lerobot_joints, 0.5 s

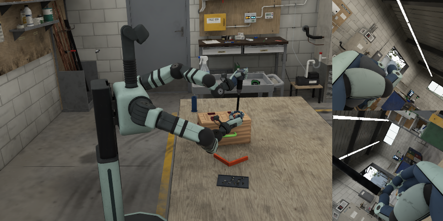R joints 71 30 63 88 -70 26 -15, 615 -59 244, 45 78 43, 86 -51 2, 0, tips 15 34 90, 16 45 91, 5 38 52, -8 36 47. L joints 114 -15 70 59 60 76 68, 667 -91 462, 87 -43 24, -37 -89 -27, 0, tips 32 -52 87, 17 -31 67, 5 -28 63, -7 -24 58. Torso joints 687. Base. Camera -135 -1635 892, 20 92 -34, 97 -23 -5
{"right_j1.pos": 70.5, "right_j2.pos": 29.9, "right_j3.pos": 63.3, "right_j4.pos": 87.6, "right_j5.pos": -70.5, "right_j6.pos": 26.2, "right_j7.pos": -15.4, "right_grip.pos": 0, "right_thumb_x.pos": 15.3, "right_thumb_y.pos": 33.8, "right_thumb_z.pos": 89.8, "right_index_x.pos": 15.8, "right_index_y.pos": 45.0, "right_index_z.pos": 91.1, "right_middle_x.pos": 5.3, "right_middle_y.pos": 37.7, "right_middle_z.pos": 52.5, "right_ring_x.pos": -8.5, "right_ring_y.pos": 36.0, "right_ring_z.pos": 47.1, "left_j1.pos": 113.9, "left_j2.pos": -15.3, "left_j3.pos": 69.8, "left_j4.pos": 59.3, "left_j5.pos": 59.8, "left_j6.pos": 76.5, "left_j7.pos": 68.4, "left_grip.pos": 0, "left_thumb_x.pos": 32.1, "left_thumb_y.pos": -52.4, "left_thumb_z.pos": 86.7, "left_index_x.pos": 16.6, "left_index_y.pos": -31.2, "left_index_z.pos": 67.0, "left_middle_x.pos": 4.5, "left_middle_y.pos": -27.8, "left_middle_z.pos": 63.3, "left_ring_x.pos": -7.3, "left_ring_y.pos": -24.1, "left_ring_z.pos": 58.4, "t1.pos": 686.7, "forward.pos": 0.0, "left.pos": 0.0, "turn_left.pos": 0.0}

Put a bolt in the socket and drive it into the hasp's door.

{"right_j1.pos": 74.9, "right_j2.pos": 34.0, "right_j3.pos": 62.4, "right_j4.pos": 94.8, "right_j5.pos": -62.6, "right_j6.pos": 30.9, "right_j7.pos": -14.3, "right_grip.pos": 0, "right_thumb_x.pos": 15.6, "right_thumb_y.pos": 39.8, "right_thumb_z.pos": 86.8, "right_index_x.pos": 16.7, "right_index_y.pos": 38.5, "right_index_z.pos": 87.2, "right_middle_x.pos": 5.3, "right_middle_y.pos": 37.7, "right_middle_z.pos": 52.5, "right_ring_x.pos": -8.4, "right_ring_y.pos": 36.0, "right_ring_z.pos": 47.0, "left_j1.pos": 114.0, "left_j2.pos": -15.2, "left_j3.pos": 69.7, "left_j4.pos": 59.4, "left_j5.pos": 59.8, "left_j6.pos": 76.0, "left_j7.pos": 68.1, "left_grip.pos": 0, "left_thumb_x.pos": 28.9, "left_thumb_y.pos": -63.9, "left_thumb_z.pos": 79.5, "left_index_x.pos": 16.4, "left_index_y.pos": -36.2, "left_index_z.pos": 43.0, "left_middle_x.pos": 5.3, "left_middle_y.pos": -37.1, "left_middle_z.pos": 41.2, "left_ring_x.pos": -6.3, "left_ring_y.pos": -36.9, "left_ring_z.pos": 41.2, "t1.pos": 686.8, "forward.pos": -0.1, "left.pos": 0.2, "turn_left.pos": 0.0}
